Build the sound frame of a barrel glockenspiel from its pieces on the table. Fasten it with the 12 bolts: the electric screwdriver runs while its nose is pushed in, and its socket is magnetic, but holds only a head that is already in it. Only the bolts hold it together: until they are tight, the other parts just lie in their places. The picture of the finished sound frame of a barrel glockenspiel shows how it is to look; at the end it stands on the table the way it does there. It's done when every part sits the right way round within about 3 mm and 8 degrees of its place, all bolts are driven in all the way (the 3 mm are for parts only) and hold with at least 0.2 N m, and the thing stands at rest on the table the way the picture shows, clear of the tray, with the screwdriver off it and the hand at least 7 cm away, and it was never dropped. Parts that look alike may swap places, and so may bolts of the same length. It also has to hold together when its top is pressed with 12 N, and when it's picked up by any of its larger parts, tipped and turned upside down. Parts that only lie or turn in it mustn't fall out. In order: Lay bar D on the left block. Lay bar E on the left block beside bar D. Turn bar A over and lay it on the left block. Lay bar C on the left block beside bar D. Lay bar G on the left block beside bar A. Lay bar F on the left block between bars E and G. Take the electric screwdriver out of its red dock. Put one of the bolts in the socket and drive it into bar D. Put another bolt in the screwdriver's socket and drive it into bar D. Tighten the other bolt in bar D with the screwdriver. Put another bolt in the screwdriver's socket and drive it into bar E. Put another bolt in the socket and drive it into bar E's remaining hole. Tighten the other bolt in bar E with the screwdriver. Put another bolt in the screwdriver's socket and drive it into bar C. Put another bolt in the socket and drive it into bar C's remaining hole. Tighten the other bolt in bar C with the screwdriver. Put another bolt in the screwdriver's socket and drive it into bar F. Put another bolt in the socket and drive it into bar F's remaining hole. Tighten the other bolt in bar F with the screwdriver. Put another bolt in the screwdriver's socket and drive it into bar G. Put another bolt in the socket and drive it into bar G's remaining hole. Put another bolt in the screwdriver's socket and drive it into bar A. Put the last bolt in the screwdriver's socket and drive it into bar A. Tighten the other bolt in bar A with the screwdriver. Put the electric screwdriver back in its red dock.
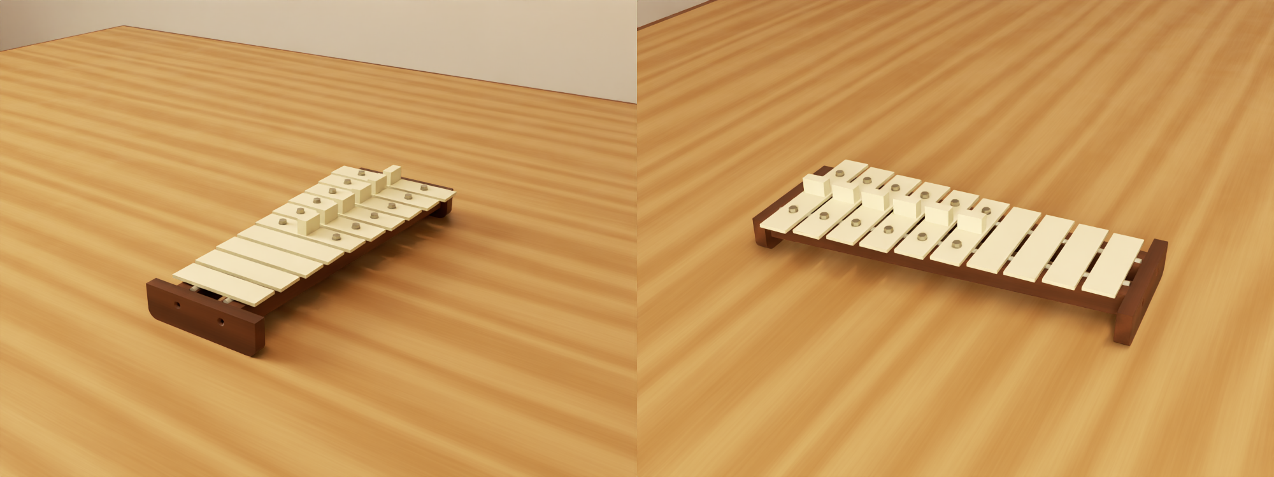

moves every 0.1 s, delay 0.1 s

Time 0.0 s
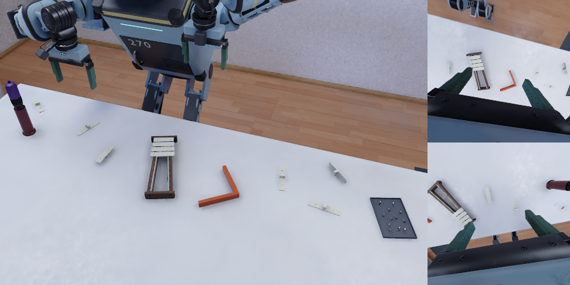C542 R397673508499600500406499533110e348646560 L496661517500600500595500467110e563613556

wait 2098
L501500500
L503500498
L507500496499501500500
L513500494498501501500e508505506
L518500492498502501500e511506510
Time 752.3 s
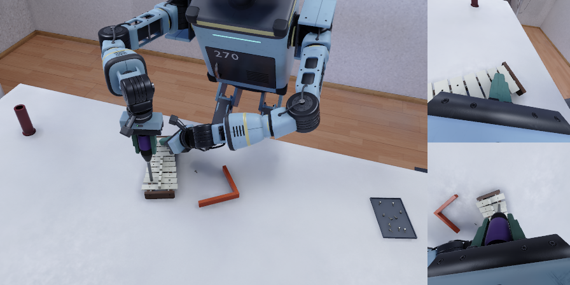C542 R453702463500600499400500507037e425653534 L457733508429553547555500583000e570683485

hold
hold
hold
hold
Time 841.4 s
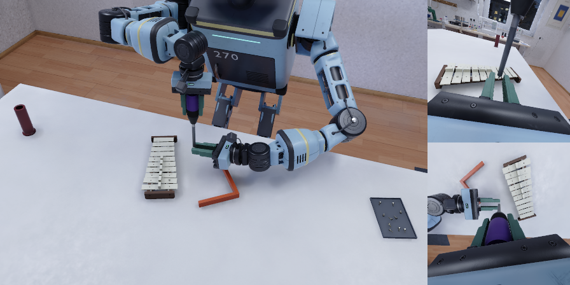C542 R487685486499600496400499507037e427638535 L487721487406512532532500595017e610704495

hold
R496498501
R491497503
R484498499 L504501499
R478500492e491500506 L508501498
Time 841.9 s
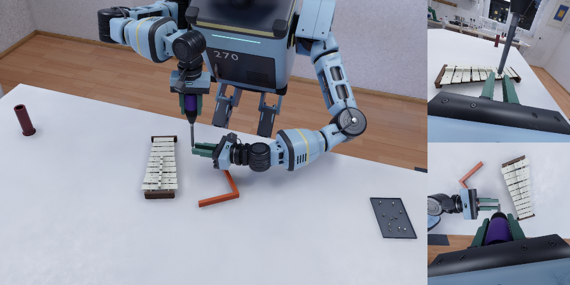C542 R485684487499600496400499506037e424638537 L487721487406512532532500595017e611704496

R471504482 L501502502499501496500
R466507475 L490504509496503492500
R461509471 L476507519494506487500
R460507470 L466506525492507484500
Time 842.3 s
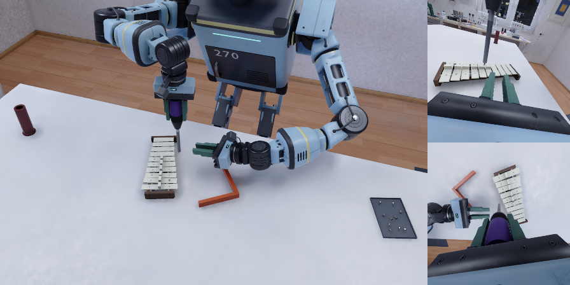C542 R471687478499600496400499507037e422641538 L485722489409521534535500594017e606697491

R461507471 L462506527490508482500e450453470
R464507474e504505496 L462507527490509481483
R475510482 L465508525491508482500
R486512489 L466506523491508484500
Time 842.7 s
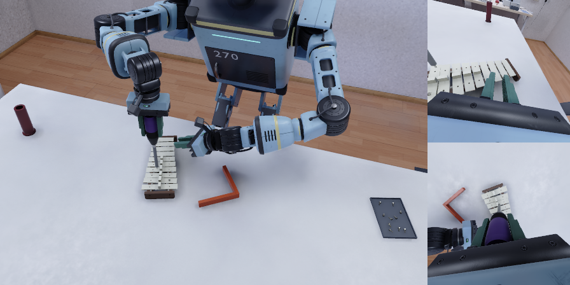C542 R455690466499600496400500507037e423643537 L468725501423549541548502588003e582676482

R495517496 L475511520493506486500
R499510498 L481506512495504490500
R501507500 L490509507497503494500
R501504501 L496513504
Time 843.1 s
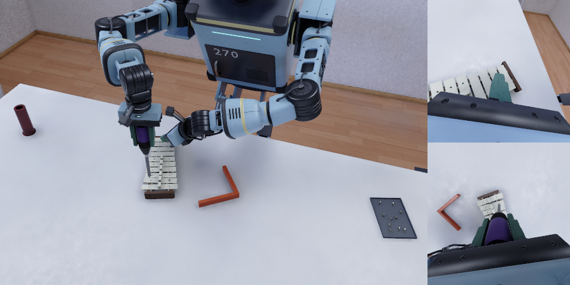C542 R452697464499600496400499507037e423647537 L457729508437566542555500583000e565670484

R501501500 L499512501
R501501500 L500509500
L500507500
L500508501
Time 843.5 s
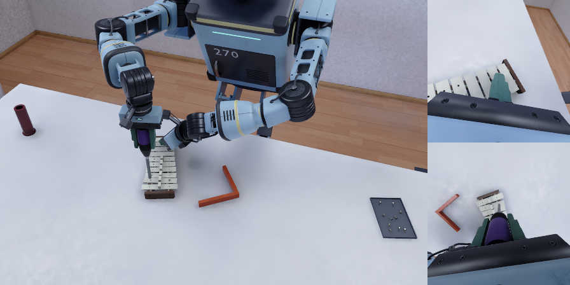C542 R453698464499600496400499507037e422647537 L457733508438567542556500583000e564672485

Le499504497
Re500499500
hold
hold
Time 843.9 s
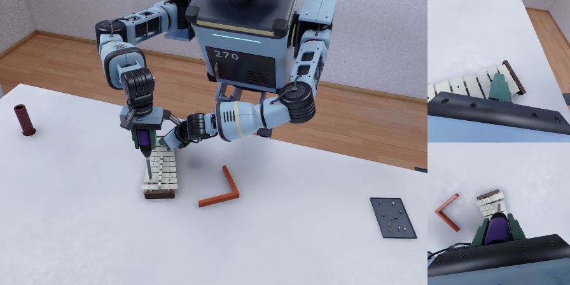C542 R453698464499600496400499507037e422647537 L457733508437566542556500583000e564672485

L502509501
hold
hold
hold
hold
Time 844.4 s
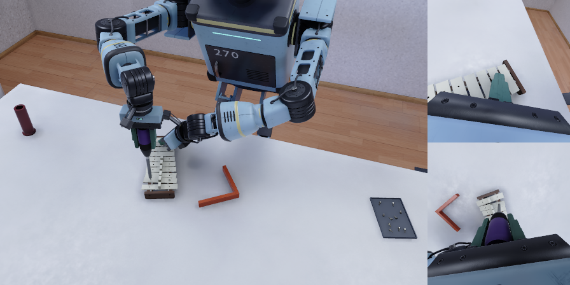C542 R453698464499600496400499507037e422647537 L457733509437566542555500583000e564673485

hold
hold
hold
hold
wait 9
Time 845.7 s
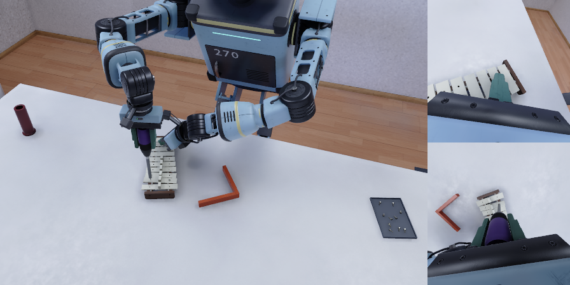C542 R453698464499600496400499507037e422647537 L457733509437566542555500583000e564673485

hold
hold
hold
hold
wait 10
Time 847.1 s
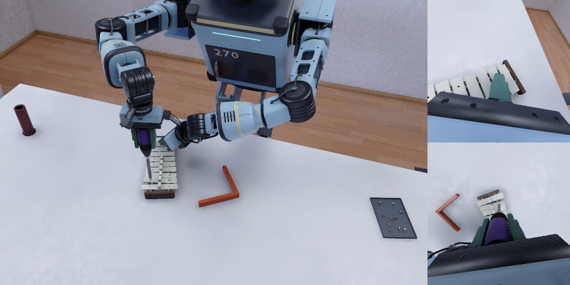C542 R453698464499600496400499507037e422647537 L457733509437566542555500583000e564673485

hold
hold
hold
hold
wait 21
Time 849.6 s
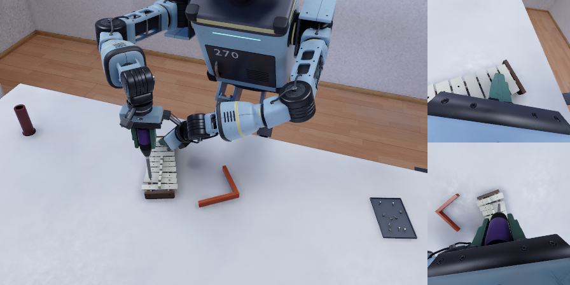C542 R453698464499600496400499507037e422647537 L457733509437566542555500583000e564673485

hold
hold
hold
hold
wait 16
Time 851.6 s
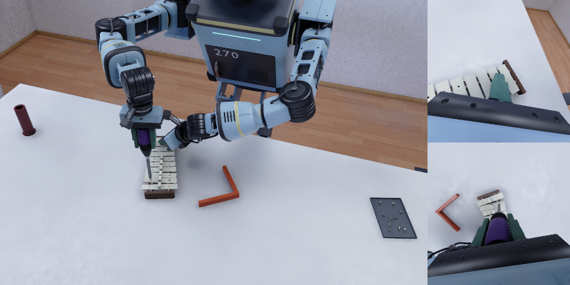C542 R453698464499600496400499507037e422647537 L457733509437566542555500583000e564673485

hold
hold
hold
hold
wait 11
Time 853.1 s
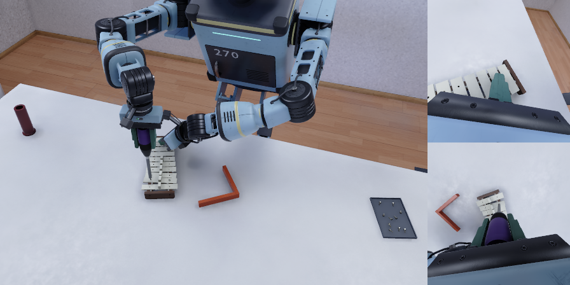C542 R453698464499600496400499507037e422647537 L457733509437566542555500583000e564673485

hold
hold
hold
hold
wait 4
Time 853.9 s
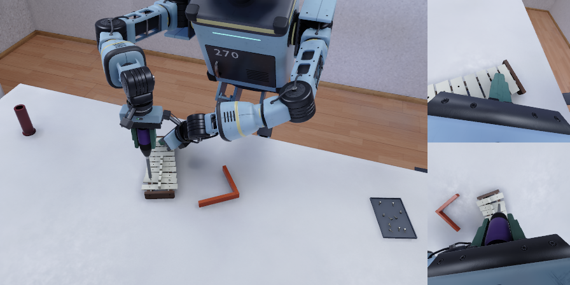C542 R453698464499600496400499507037e422647537 L457733509437566542555500583000e564673485

hold
hold
hold
hold
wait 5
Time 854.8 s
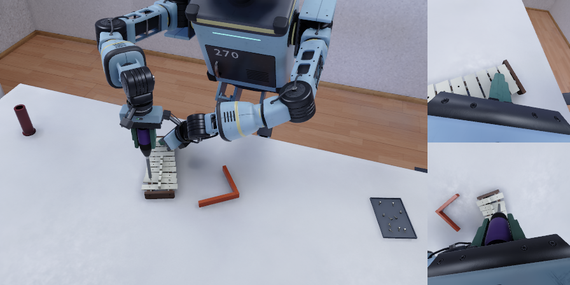C542 R453698464499600496400499507037e422647537 L457733509437566542555500583000e564673485

hold
hold
hold
hold
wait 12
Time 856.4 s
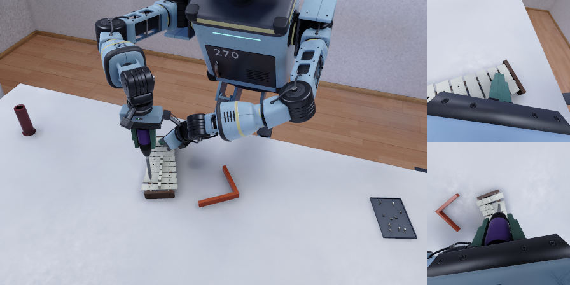C542 R453698464499600496400499507037e422647537 L457733509437566542555500583000e564673485

hold
hold
hold
hold
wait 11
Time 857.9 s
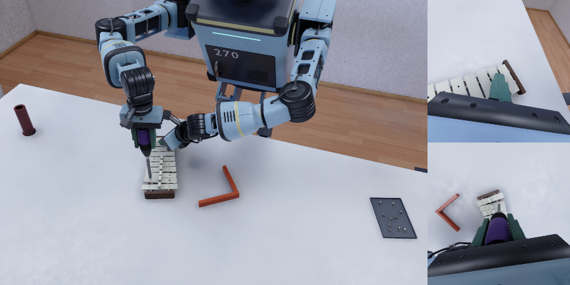C542 R453698464499600496400499507037e422647537 L457733509437566542555500583000e564673485

hold
hold
hold
hold
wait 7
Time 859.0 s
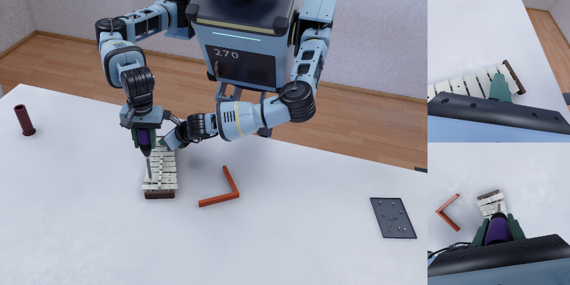C542 R453698464499600496400499507037e422647537 L457733509437566542555500583000e564673485

hold
hold
hold
hold
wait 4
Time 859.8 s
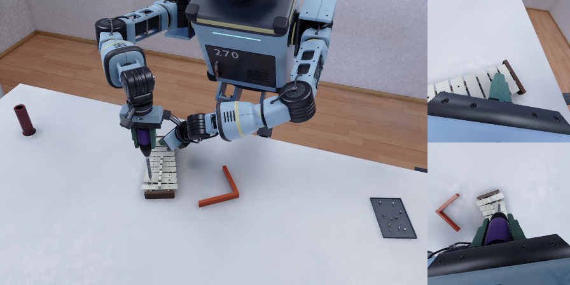C542 R453698464499600496400499507037e422647537 L457733509437566542555500583000e564673485

hold
hold
R500498499 L502511500
R500497499
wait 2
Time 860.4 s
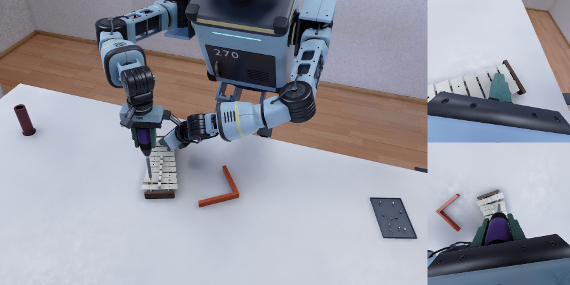C542 R453698464499600496400499507037e423647536 L457733508437565542555500583000e564673485

R499500500
hold
hold
hold
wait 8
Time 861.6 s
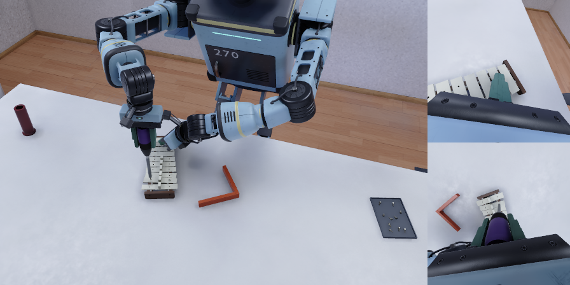C542 R453698464499600496400499507037e422647537 L457733508437565542555500583000e564673485

hold
hold
hold
hold
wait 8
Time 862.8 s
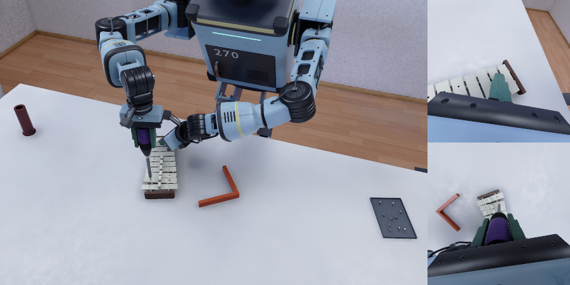C542 R453698464499600496400499507037e422647537 L457733508437565542555500583000e564673485

hold
hold
hold
hold
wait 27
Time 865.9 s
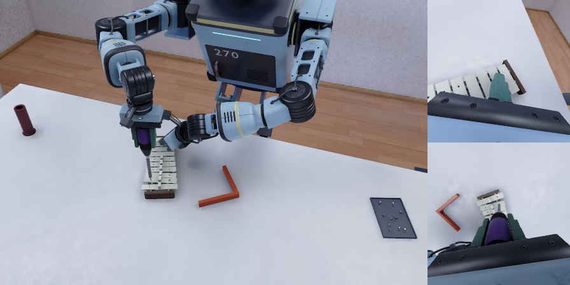C542 R453698464499600496400499507037e422647537 L457733508437565542555500583000e564673485

hold
R500501500
R500502501
R499502501
hold
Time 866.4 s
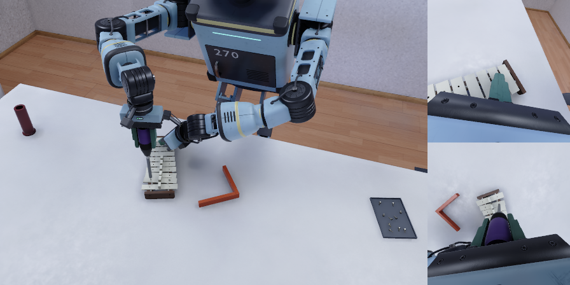C542 R453698464499600496400499507037e422647537 L457733508437565542555500583000e564673485

hold
hold
hold
hold
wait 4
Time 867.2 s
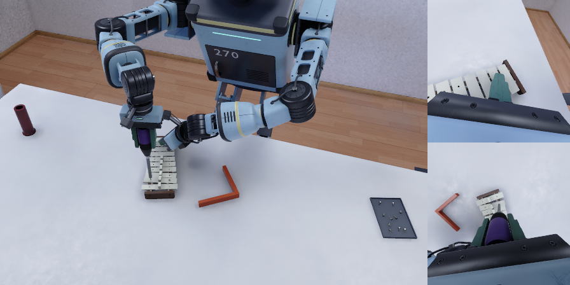C542 R453698464499600496400499507037e422647537 L457733508437565542555500583000e564673485

hold
hold
hold
hold
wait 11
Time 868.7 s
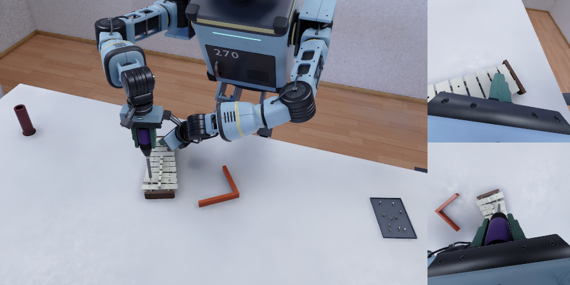C542 R453698464499600496400499507037e422647537 L457733508437565542555500583000e564673485

hold
hold
hold
hold
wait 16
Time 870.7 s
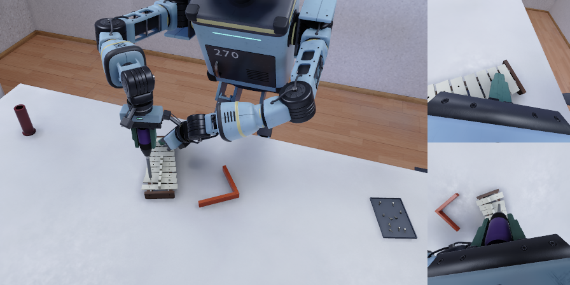C542 R453698464499600496400499507037e422647537 L457733508437565542555500583000e564673485

hold
hold
hold
hold
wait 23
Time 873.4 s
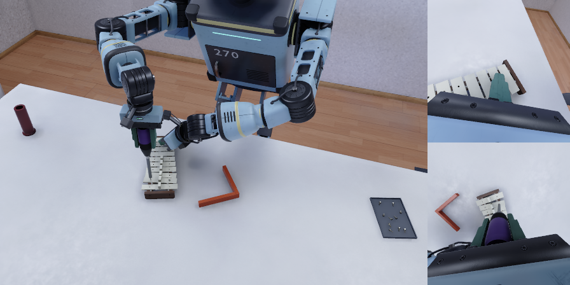C542 R453698464499600496400499507037e422647537 L457733508437565542555500583000e564673485

hold
hold
hold
hold
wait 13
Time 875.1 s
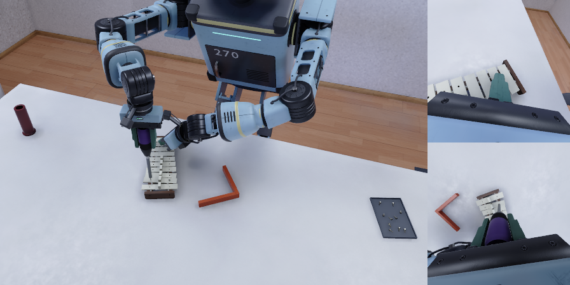C542 R453698464499600496400499507037e422647537 L457733508437565542555500583000e564673485

hold
hold
hold
hold
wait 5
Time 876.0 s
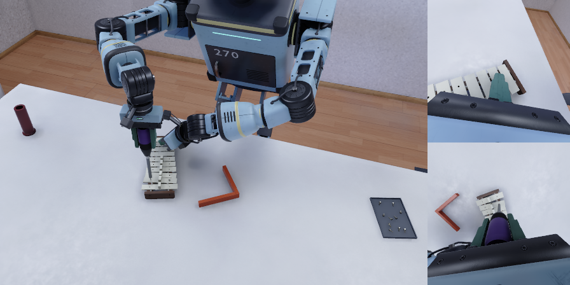C542 R453698464499600496400499507037e422647537 L457733508437565542555500583000e564673485

hold
hold
hold
hold
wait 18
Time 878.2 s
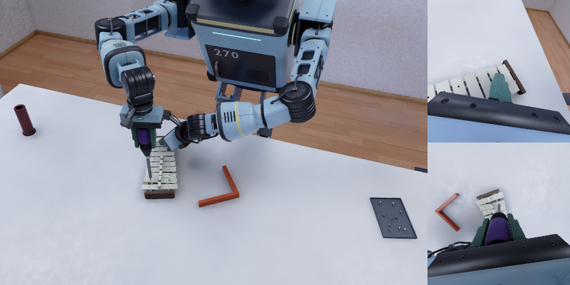C542 R453698464499600496400499507037e422647537 L457733508437565542555500583000e564673485

hold
hold
hold
hold
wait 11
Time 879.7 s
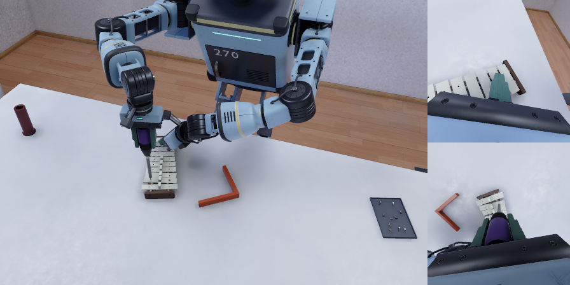C542 R453698464499600496400499507037e422647537 L457733508437565542555500583000e564673485

hold
hold
hold
hold
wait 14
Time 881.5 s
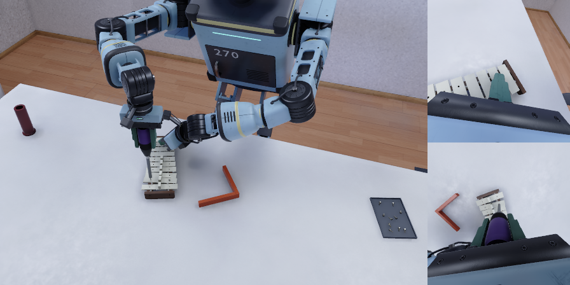C542 R453698464499600496400499507037e422647537 L457733508437565542555500583000e564673485

hold
hold
hold
hold
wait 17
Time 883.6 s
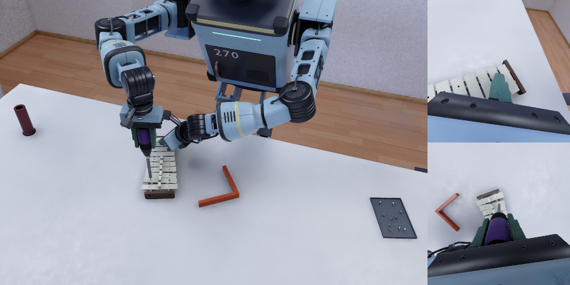C542 R453698464499600496400499507037e422647537 L457733508437565542555500583000e564673485

hold
hold
hold
hold
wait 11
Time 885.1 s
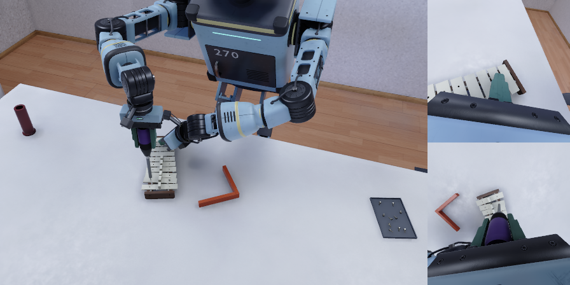C542 R453698464499600496400499507037e422647537 L457733508437565542555500583000e564673485

hold
hold
hold
hold
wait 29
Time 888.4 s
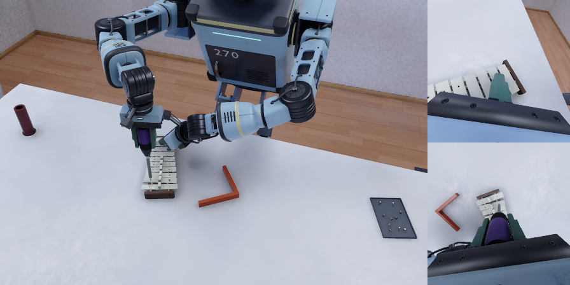C542 R453698464499600496400499507037e422647537 L457733508437565542555500583000e564673485

hold
hold
hold
hold
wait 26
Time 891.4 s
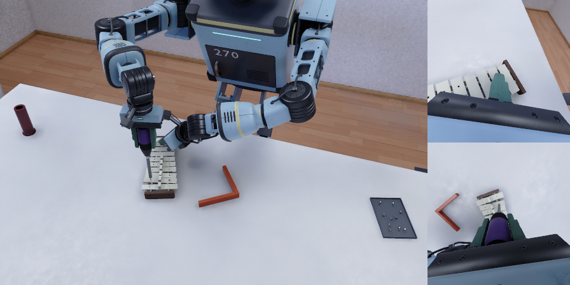C542 R453698464499600496400499507037e422647537 L457733508437565542555500583000e564673485

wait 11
R500501500
R500502500
R500502499
hold
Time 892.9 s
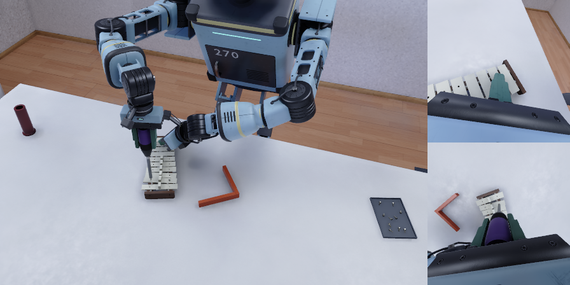C542 R453699465499600496400499507037e422648537 L457733508437565542555500583000e564673485

R499501496
R499501495
R500501496
R499500498
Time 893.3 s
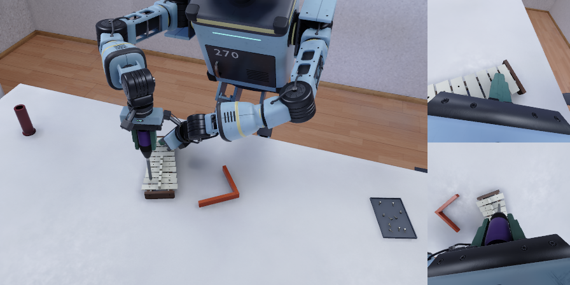C542 R453699463499600496400499507037e423648536 L457733508437565542555500583000e564673485

R499500499
hold
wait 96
R500501500
R499503500
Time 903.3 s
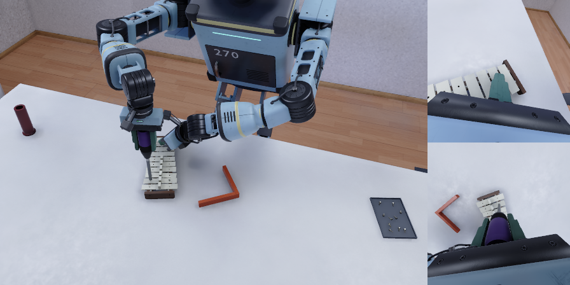C542 R453700463499600496400499507037e423648536 L457733508437565542555500583000e564673485

hold
hold
hold
hold
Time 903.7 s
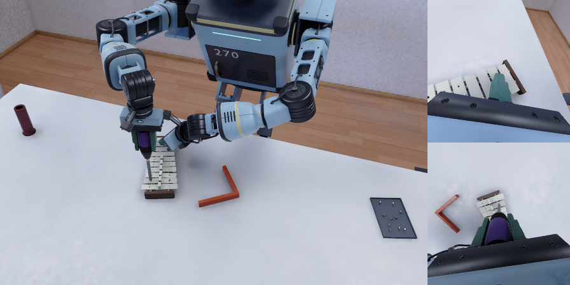C542 R453700463499600496400499507037e423648536 L457733508437565542555500583000e564673485

hold
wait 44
R500500499
R500498500
hold
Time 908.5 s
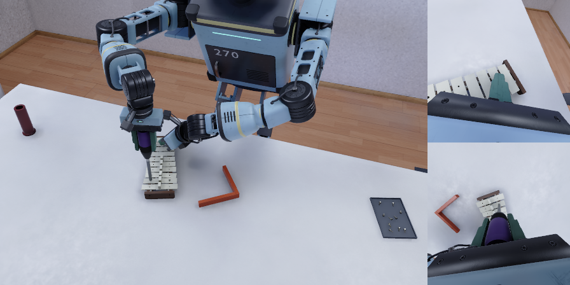C542 R453700463499600496400499507037e423648536 L457733508437565542555500583000e564673485

hold
hold
hold
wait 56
R499500498
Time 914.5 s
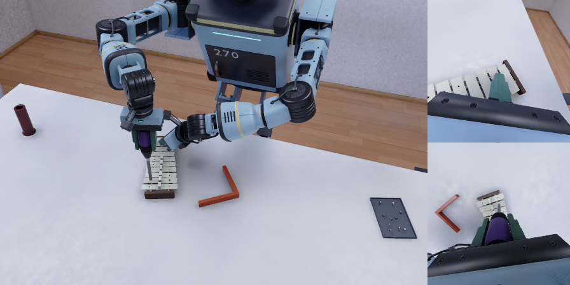C542 R453700463499600496400499507037e423648536 L457733508437565542555500583000e564673485

hold
hold
R500499499
hold
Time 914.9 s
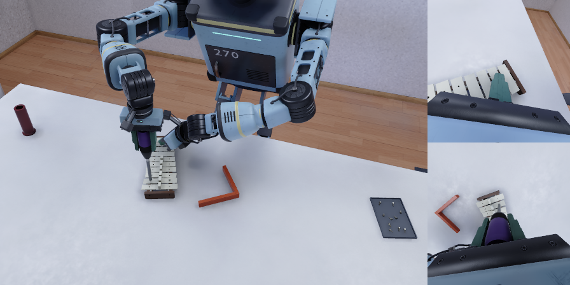C542 R453700463499600496400499507037e423648536 L457733508437565542555500583000e564673485

hold
hold
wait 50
R499502500
R499503500
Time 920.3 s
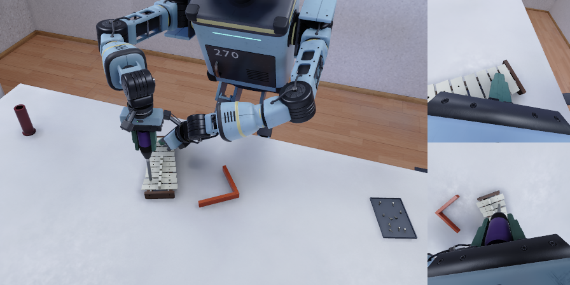C542 R453700463499600496400499507037e423648536 L457733508437565542555500583000e564673485

hold
hold
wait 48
R499503499
R499505500
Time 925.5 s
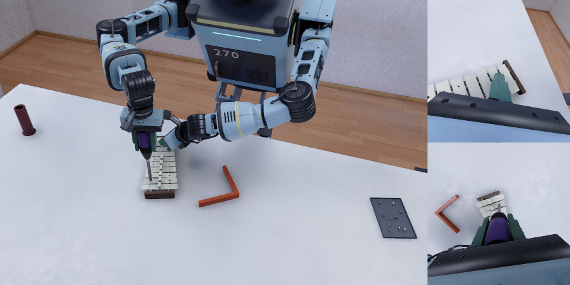C542 R453700463499600496400499507037e423649536 L457733508437565542555500583000e564673485

R500506500
R500507500
R500508499
R499509499
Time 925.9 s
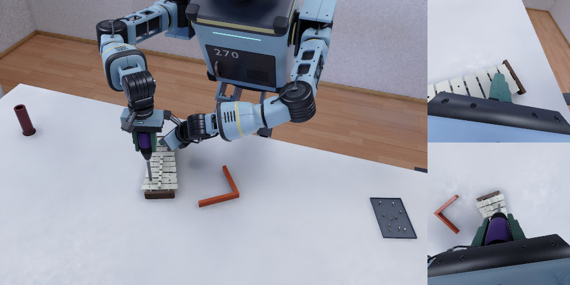C542 R453701463499600495400499507037e423649536 L457733508437565542555501583000e564673485

hold
hold
hold
hold
